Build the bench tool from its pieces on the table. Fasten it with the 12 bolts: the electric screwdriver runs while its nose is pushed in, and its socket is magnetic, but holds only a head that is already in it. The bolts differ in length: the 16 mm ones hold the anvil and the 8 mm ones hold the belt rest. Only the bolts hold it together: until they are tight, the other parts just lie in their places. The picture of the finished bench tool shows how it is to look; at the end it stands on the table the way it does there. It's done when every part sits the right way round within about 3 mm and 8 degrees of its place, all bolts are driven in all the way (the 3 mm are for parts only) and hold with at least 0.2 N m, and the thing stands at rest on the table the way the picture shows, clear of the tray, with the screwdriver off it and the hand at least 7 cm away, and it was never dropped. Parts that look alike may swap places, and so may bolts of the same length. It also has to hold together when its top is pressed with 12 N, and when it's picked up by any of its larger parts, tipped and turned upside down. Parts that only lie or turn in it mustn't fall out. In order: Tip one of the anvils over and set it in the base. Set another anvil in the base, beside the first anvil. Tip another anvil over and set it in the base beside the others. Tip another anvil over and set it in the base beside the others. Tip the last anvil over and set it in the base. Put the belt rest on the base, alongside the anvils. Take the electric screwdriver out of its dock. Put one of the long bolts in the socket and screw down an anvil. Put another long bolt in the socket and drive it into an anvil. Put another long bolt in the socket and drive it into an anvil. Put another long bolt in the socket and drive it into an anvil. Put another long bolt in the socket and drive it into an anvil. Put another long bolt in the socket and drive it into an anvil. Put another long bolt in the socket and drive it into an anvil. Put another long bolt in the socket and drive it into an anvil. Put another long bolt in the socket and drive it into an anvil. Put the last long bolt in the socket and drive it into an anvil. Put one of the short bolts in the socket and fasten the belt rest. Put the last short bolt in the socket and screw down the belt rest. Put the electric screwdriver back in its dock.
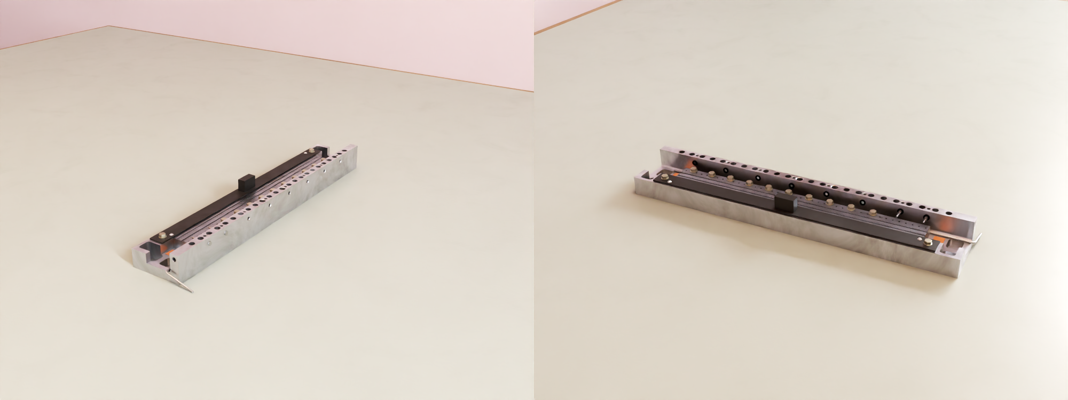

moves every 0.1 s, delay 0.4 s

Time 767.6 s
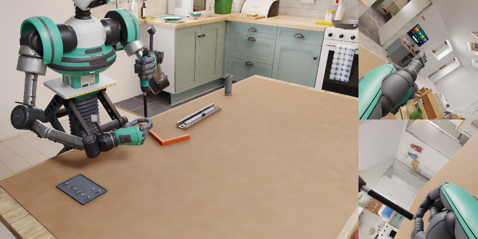C524 R469621530548482586587496450000t517540606i519553608m506545562r490543556l478542551e353627544 L457567519428497431431502572000t565404579i522452583m505454583r489460580l471447579e473620638

hold
hold
hold
hold
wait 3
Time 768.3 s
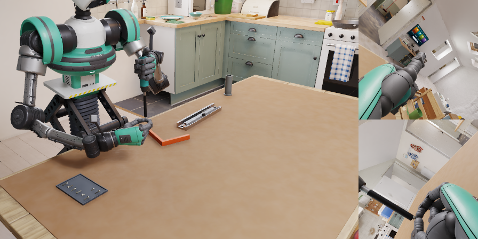C524 R469621530548482586587496450000t517540606i519553608m506545562r490543556l478542551e353627544 L457567519428497431431502572000t565404579i522452583m505454583r489460580l471447579e473620638

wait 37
R500499501500495500500
R501499500500488500500
R502499499500484500500
R502500499500484500500
R500499499500489500500
R499499500
R499499501499504500500
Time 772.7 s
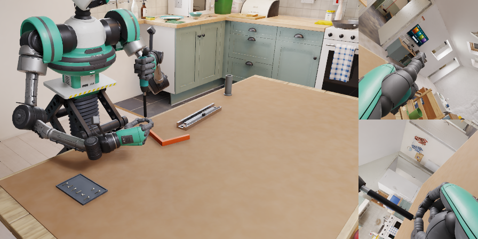C524 R469621530535482592593496464000t517540606i519553608m506545562r490543556l478542551e359625539 L457567519428497431431502572000t565404579i522452583m505454583r489460580l471447579e473620638

R499499501499513500500
R498499501500518500500
R498499502500519500500
R498499502500518500500
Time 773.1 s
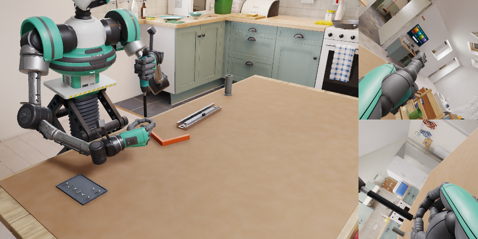C524 R469621530528482594595496470000t517540606i519553608m506545562r490543556l478542551e362624537 L457567519428497431431502572000t565404579i522452583m505454583r489460580l471447579e473620638

R498499501500518500500
R499500500500515500500e485506519
R500499500501511499500
R500499501501506499500t503513493
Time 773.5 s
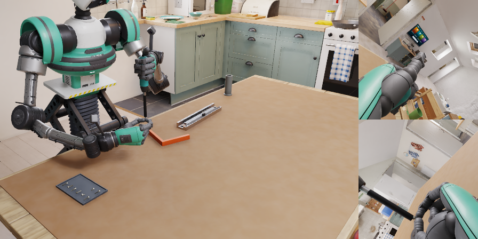C524 R469621530552483583584496446000t517540606i519553608m506545562r490543556l478542551e352628546 L457567519428497431431502572000t565404579i522452583m505454583r489460580l471447579e473620638

R500498501500502500500
hold
hold
hold
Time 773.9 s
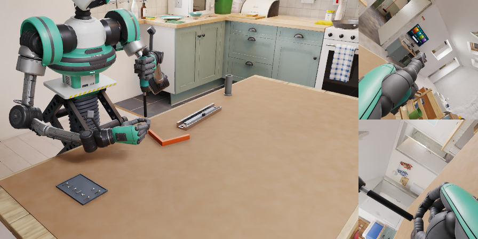C524 R470621529566482573573496432000t517540606i519553608m506545562r490543556l478542551e347630553 L457567519428497431431502572000t565404579i522452583m505454583r489460580l471447579e473620638

hold
hold
hold
L500500500
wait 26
Rt504513493
hold
hold
hold
hold
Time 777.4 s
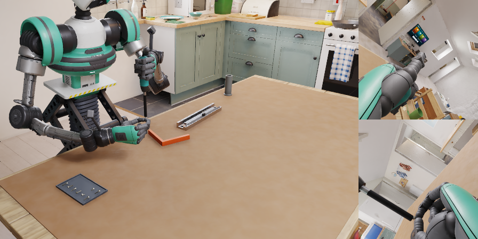C524 R470621529566482573574496432000t517540606i519552608m506545562r490543556l478542551e347630552 L457567519428497431431502572000t565404579i522452583m505454583r489460580l471447579e473620638

hold
hold
hold
hold
hold
hold
hold
hold
Rt502513493
hold
hold
hold
hold
hold
hold
hold
hold
hold
hold
hold
hold
hold
hold
hold
hold
hold
hold
Ri504484485
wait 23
R500499500
R500501500
R500503500
R500504500
R500504501
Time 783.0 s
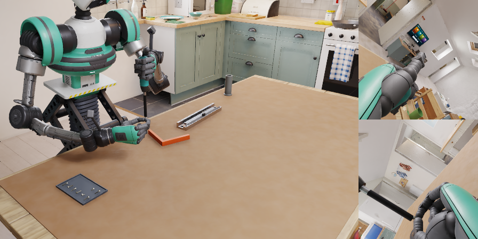C524 R470621529566482573574496432000t518540606i519552608m506545562r490543556l478542551e347630552 L457567519428497431431502572000t565404579i522452583m505454583r489460580l471447579e473620638

R500503501
R499502500
R499501500
hold
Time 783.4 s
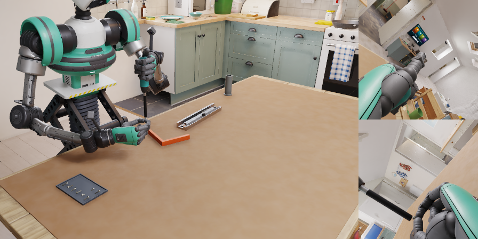C524 R470622529566482573574495433000t518540606i519552608m506545562r490543556l478542551e348630553 L457567518428497431431501572000t565404579i522452583m505454583r489460580l471447579e473620638

hold
hold
hold
hold
hold
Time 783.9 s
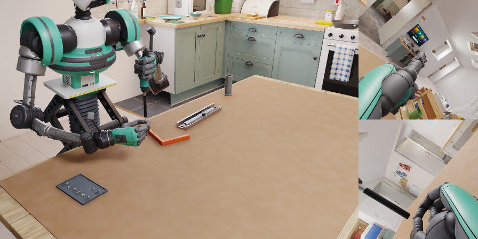C524 R470623529566482573574496432000t518540606i519552608m506545562r490543556l478542551e348630553 L457567519428496431431502572000t565404579i522452583m505454583r489460580l471447579e473620638

hold
hold
hold
hold
hold
hold
hold
hold
hold
hold
hold
hold
hold
hold
hold
hold
Rt501513493
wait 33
R500499501500498500500 L499499501500501499500
R500499501500495500500 L498499502500503499500
R500499500500492500500i504483485 L499499502501504500500
R500499500500490500500 L499500502501504500500
R500498500500491500500 L499500501
R500499500500493500500 L500499500500501499500
R500499500500496500500
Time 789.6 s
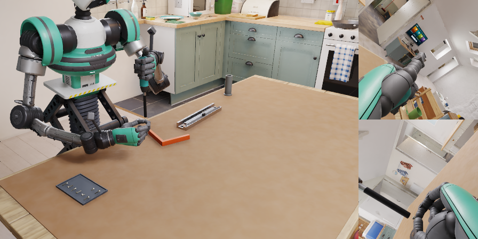C524 R469623530562482576577496436000t518540606i519552608m506545562r490543556l478542551e349630551 L456567519426496433433502574000t565404579i522452583m505454583r489460580l471447579e475619639

R500499501500498500500
L499499501
R500500500
hold
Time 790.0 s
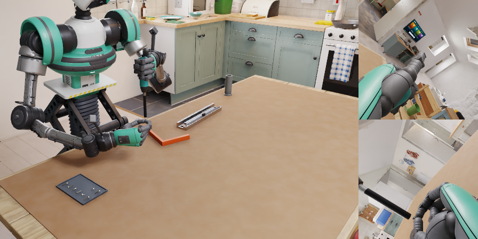C524 R469623530553482583584496446000t518540606i519552608m506545562r490543556l478542551e352628547 L456567519424497435435502576000t565404579i522452583m505454583r489460580l471447579e476618639

hold
hold
hold
hold
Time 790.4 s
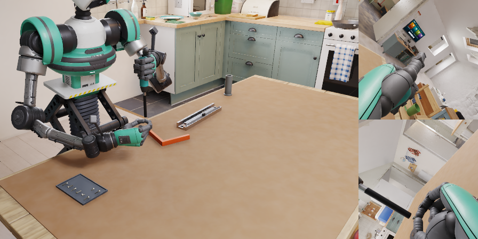C524 R469623530552482584585496447000t518540606i519552608m506545562r490543556l478542551e353628546 L456567519424497435435502576000t565404579i522452583m505454583r489460580l471447579e476618639

hold
hold
hold
hold
hold
hold
hold
hold
hold
hold
hold
hold
Rt501513494
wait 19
Ri504483484
hold
hold
hold
hold
Rt500513493
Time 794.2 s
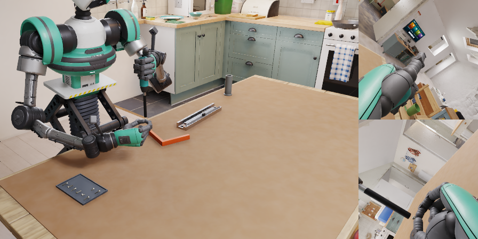C524 R469623530552482584584496447000t518540606i519552608m506545562r490543556l478542551e353628546 L456567519424497435435502576000t565404579i522452583m505454583r489460580l471447579e476618639

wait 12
R499498501500502500500
R499496501500503500500e494499500
R499495501
R499496502
R499498501
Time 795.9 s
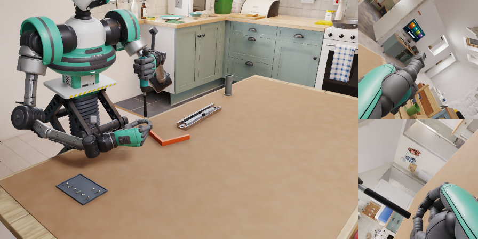C524 R469622530553482583583496445000t518540606i519552608m506545562r490543556l478542551e352629547 L456567519424497435435502576000t565404579i522452583m505454583r489460580l471447579e476618639

R499499499
R501499498
R502499499
R502499501
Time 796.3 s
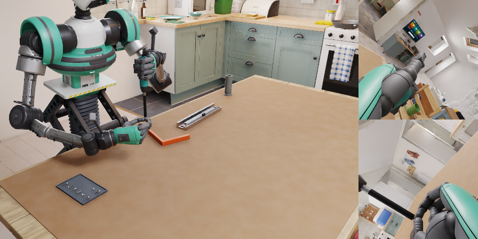C524 R469621530554482582583496444000t518540606i519552608m506545562r490543556l478542551e351628546 L456567519424497435435502576000t565404579i522452583m505454583r489460580l471447579e476618639

R501499502
R499499502
R498500501
R498500500 Li500501497
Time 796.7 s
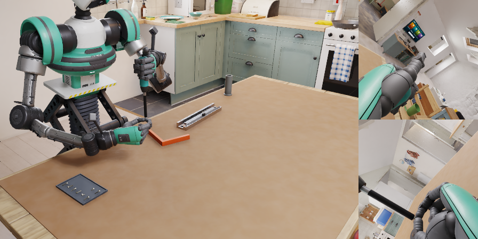C524 R470621530554482582583496444000t518540606i519552608m506545562r490543556l478542551e351628546 L456567519424497435435502576000t565404579i522452583m505454583r489460580l471447579e476618639

R499499500
hold
R500498501 Lm500500496
Li500501496
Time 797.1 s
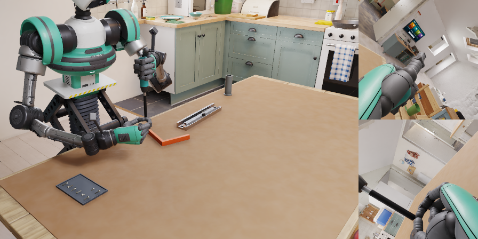C524 R469621530554482582583496444000t518540606i519552608m506545562r490543556l478542551e351628546 L456567519424497435435502576000t565404579i522452583m505454583r489460580l471447579e476618639

R500497500
hold
hold
hold
hold
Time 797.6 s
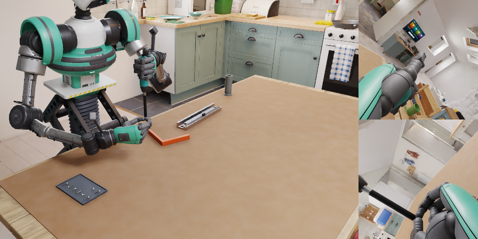C524 R469620530554482582583496444000t517540606i519552608m506545562r490543556l478542551e351628546 L456567519424497435435502576000t565404579i522453583m505455583r489460580l471448579e476618639

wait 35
Rt501512494
hold
hold
hold
hold
hold
hold
hold
hold
hold
hold
hold
hold
hold
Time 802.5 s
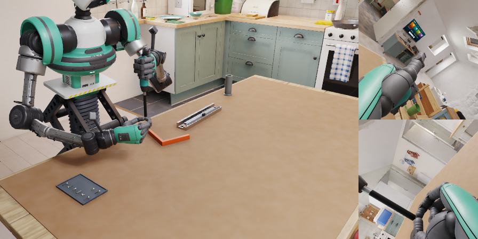C524 R469620530554482582583496444000t517540606i519552608m506545562r490543556l478542551e351628546 L456566519424497435435502576000t565404579i522453583m505455583r489460580l471447579e476618639

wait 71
Rt501509496i503487489
Rt500503499i501496497
Rt500499500i500501500
Rt500498500
Rt500497500i500502500
Rt500497500i500503500
Rt500497500i500504500
Rt500499500i499504500
hold
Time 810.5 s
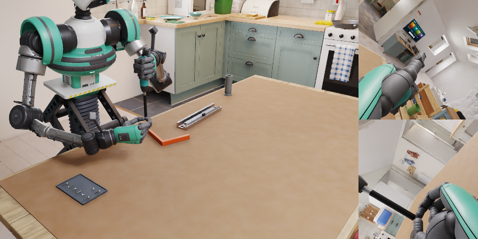C524 R469620530554482582583496444000t517538606i519554608m506545562r490543556l478542551e351628546 L456567519424497435435502576000t565404579i522453583m505455583r489460580l471447579e476618639

hold
Ri500501500m500499503r500499502l500499501 Lm500500496
R500501501t500499500m500499506r501497503l501498505
R499501500m500500506r500499505l500499503 L500498501500500500500
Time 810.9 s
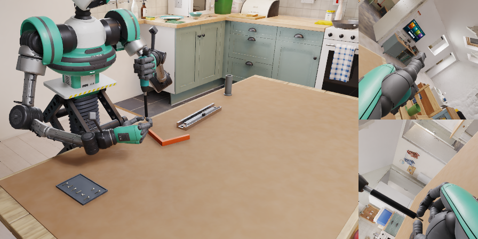C524 R469620530554482582583496444001t517536606i518559608m506545562r490543556l478542551e351628546 L456567519424498435435502576000t565404579i522453583m505455583r489460580l471447579e476618639

R497503497i500499500m500500506r500499503l501498503
R495504493i500499500m500500502r500500502l501498503
R493505489m500500502r500500502
R492506487499500500500m500500502r500500502 L501499502
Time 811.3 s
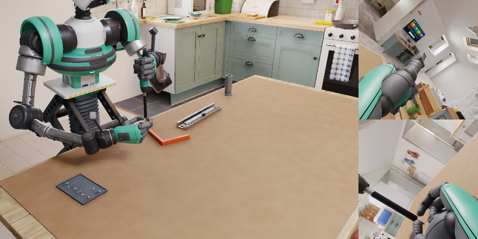C524 R469620530554482582583496444001t517536606i518559608m506544568r490541559l478540555e351628546 L456567519424497435435502576000t565404579i522453583m505455583r489460580l471448579e476618639

R490505488496499502500r500500502l500500501 L505501510
R488504487493499503500m500500502r500500502l500500501 L511504520
R486504484489499505500m500500502r500500502 L519506530
R484505481486499507500r500500502l500501501 L523508537
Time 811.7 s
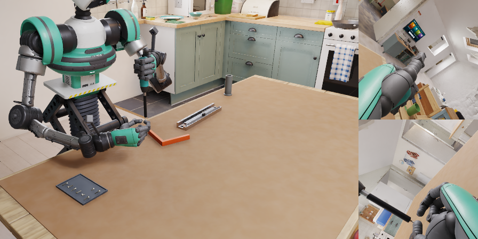C524 R467622526554483582583496444001t517535606i518559608m506544571r490541562l479538557e350628545 L456567520424496435435502576000t565404579i522453583m505455583r489460580l471448579e476618640

R483506480484498507500 L525510540
R483506480484498507500l500501501 L525511541
R482507480484498508500e487483481 L526511542
R482507480484498508500 L526510543
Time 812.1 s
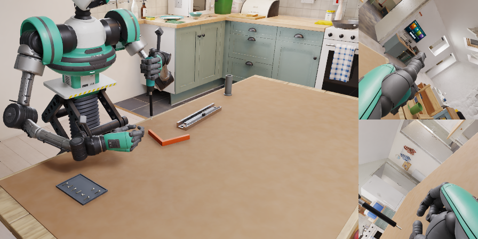C524 R460626518553503585585493447001t517535606i518559608m506544574r490541565l479539559e346624539 L465570534424496435435502576000t565404579i522453583m505455583r489460580l471448579e479619653

R483507480484498507500 L526509543
R484508480484498507500 L526509543
R483508480484499508500 L525510542
R482507480484499508500 L525510541
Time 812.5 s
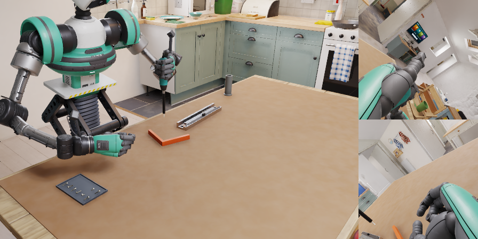C524 R453630510550525583587491451001t517535606i518559608m506544574r490541566l479539560e341617532 L475575550424497435435501576000t565404579i522453583m505455583r489460580l471448579e480616674

R482507480484498507500 L526510540
R482507479484498507500 L527510541r500500497
R483506480484498508500 L528512541500501500500
R484506481484498508500 L527513541
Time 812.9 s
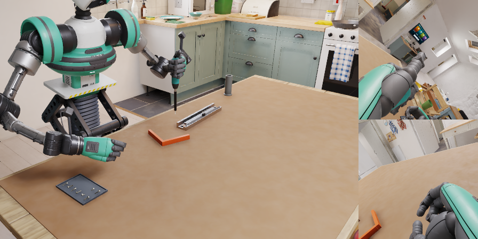C524 R444635499543553573589489456001t517535606i518559608m506544574r490541566l479539560e337611527 L487580570424497435435501576000t565404579i522453583m505455583r489460580l471448579e473615689

R483507482484498507500 L525512541r500500496
R482508482483498507500e489485494 L523512541
R483508482484498508500 L524511541
R484507481484499508500 L526511541500501500500
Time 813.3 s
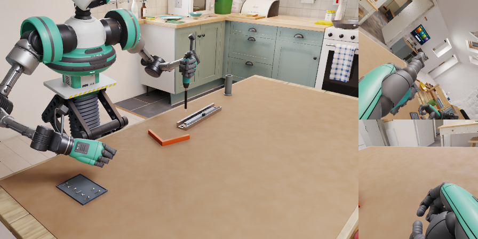C524 R438638491535571562591489461001t517535606i518559608m506544574r490541566l479539560e334605523 L498585585424496435435501576000t565404579i522453583m505455583r489460580l471448579e466617695

R485507481484499507500 L526512540
R484508482484498507500 L522513536
R484508482484498508500 L513515522
R484509481484498508500 L505516508
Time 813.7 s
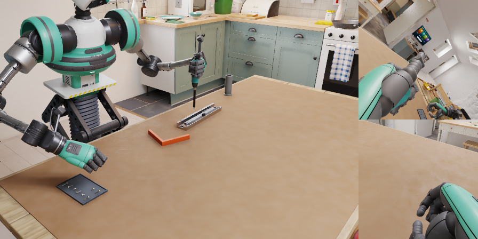C524 R429643481524589540593491466001t517535606i518559608m506544574r490541566l479539560e330599521 L510590605424496435435501576000t565404579i522453583m505455582r489461579l471448579e462616698

R484512480485498507500 L500511501m500500496
R485515480487499506500
R490517485492500503500
R496516491497500501500 L500499501
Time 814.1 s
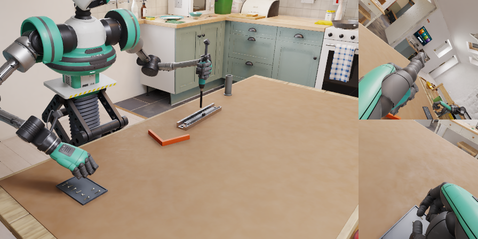C524 R422647472512598518595494471001t517535606i518559608m506544574r490541566l479539560e327595520 L514597613424496435435501576000t565404579i522453583m505455582r489461579l471448579e461617699

R499510496
hold
hold
hold
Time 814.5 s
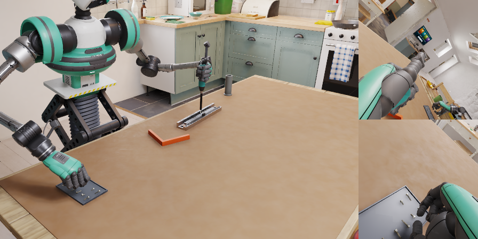C524 R418654466508599509596495472001t517535606i518559608m506544574r490541566l479539560e328596520 L514597613424496435435501576000t565404579i522453583m505455582r489461579l471448579e461617698

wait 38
L499500499
L498500498
L498501498
hold
L500502500
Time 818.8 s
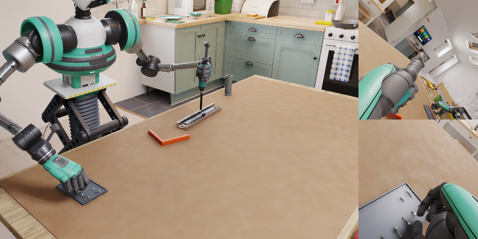C524 R418654465508599509596495472001t517535606i518559608m506544574r490541566l479539560e328596520 L514598613424496435435501576000t565404579i522453583m505455582r489461579l471448579e461617698

L500502501e500498502
L500502500
L500502500
L500503499
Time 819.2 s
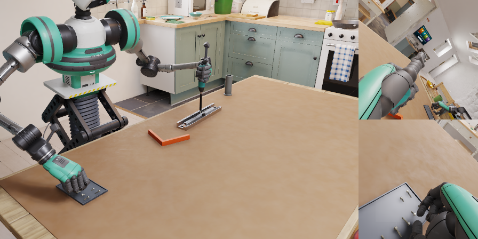C524 R418654465508599509596495472001t517535606i518559608m506544574r490541566l479539560e328596520 L514598613424496435435501576000t565404579i522453583m505455582r489461579l471448579e460617698

L499503499
L499502500
L500502500
L500502500l500501499
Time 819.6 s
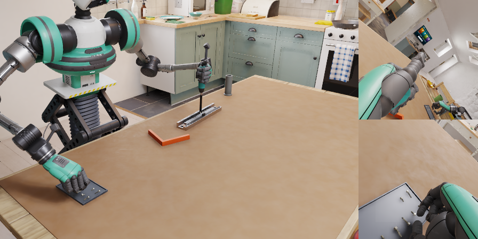C524 R418654465508599509596495472001t517535606i518559608m506544574r490541566l479539560e328596520 L514600612424496435435501576000t565404579i522453583m505455582r489461579l471448579e460617698

L499501500
L499501501
L500499500
hold
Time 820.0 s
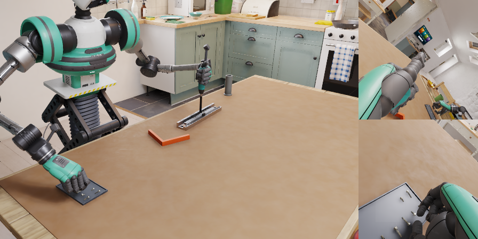C524 R418654465508599509596495472001t517535606i518559608m506544574r490541566l479539560e328596520 L514601612424496435435501576000t565404579i522453583m505455582r489461579l471448579e460617698

hold
hold
hold
hold
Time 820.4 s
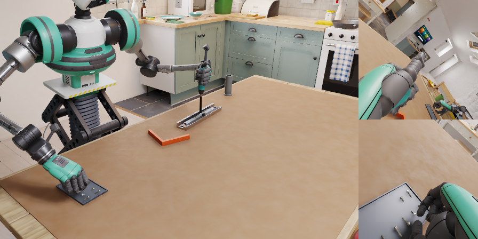C524 R418654465508599509596495472001t517535606i518559608m506544574r490541566l479539560e328596520 L514601612424496435435501576000t565404579i522453583m505455582r489461579l470448578e460617698

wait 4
L500501500
L500502500500500500500
L500504500
L500504500
L500503500
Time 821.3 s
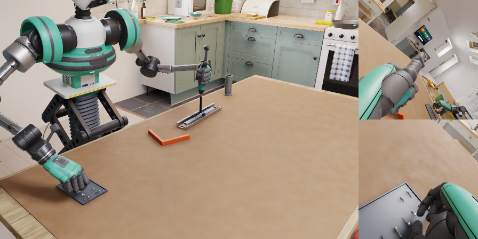C524 R418654465508599509596495472001t517535606i518559608m506544574r490541566l479539560e328596520 L514601612424496435435501576000t565404579i522453583m505455582r489461579l470448578e460617698

L500503500
L500504500
hold
hold
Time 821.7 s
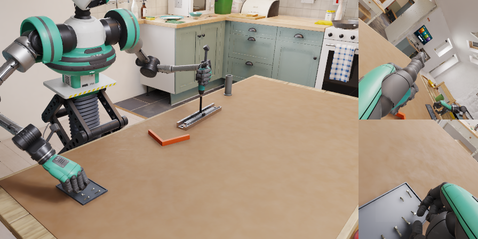C524 R418654465508599509596495472001t517535606i518559608m506544574r490541566l479539560e328596520 L514602612424496435435501576000t565404579i522453583m505455582r489461579l471448578e460617698

L501504501
hold
L500504500
hold
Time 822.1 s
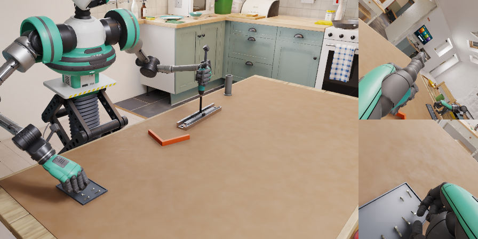C524 R418654465508599509596495472001t517535606i518559608m506544574r490541566l479539560e328596520 L514602612424497435435502576000t565404579i522453583m505455582r489461579l471448578e460618698

hold
L501504500
hold
hold
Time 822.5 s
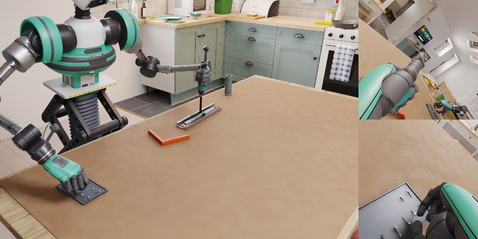C524 R418654465508599509596495472001t517535606i518559608m506544574r490541566l479539560e328596520 L514602612424497435435502576000t565405579i522453583m505455582r489461579l471448578e460618698

L500504500
hold
hold
L501504501
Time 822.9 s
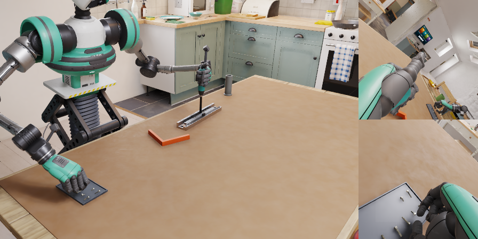C524 R418654465508599509596495472001t517535606i518559608m506544574r490541566l479539560e328596520 L514603612424497435435502576000t565405579i522453583m505455582r489461579l471448578e460618698

hold
L501504500
hold
L500504500
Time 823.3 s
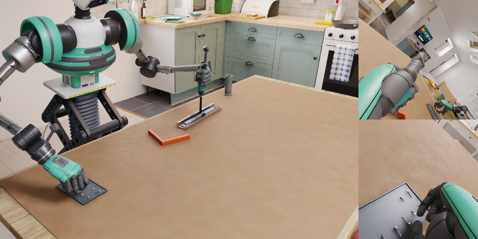C524 R418654465508599509596495472001t517535606i518559608m506544574r490541566l479539560e328596520 L514603612424497435435502576000t565405579i522453583m505455582r489461579l471448578e460618698

hold
L500505500
hold
L501504500
